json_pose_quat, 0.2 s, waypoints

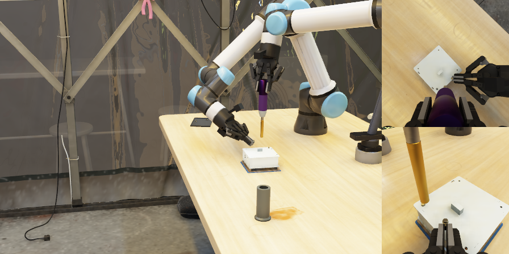R 454 -81 84, -60 61 -52, 71 70 1, 2. L 405 -63 294, 22 20 -95, 71 -70 1, 32. Camera 979 1712 656, -16 -95 -27, -99 17 -1
{"right": {"position": [0.454, -0.081, 0.084], "rotation": [0.450, -0.334, -0.806, -0.191], "gripper": 0.002}, "left": {"position": [0.405, -0.063, 0.294], "rotation": [0.053, -0.912, -0.381, -0.141], "gripper": 0.032}}

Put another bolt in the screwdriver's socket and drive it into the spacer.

{"right": {"position": [0.495, -0.104, 0.078], "rotation": [0.514, -0.317, -0.768, -0.215], "gripper": 0.000}, "left": {"position": [0.446, -0.080, 0.293], "gripper": 0.022}}
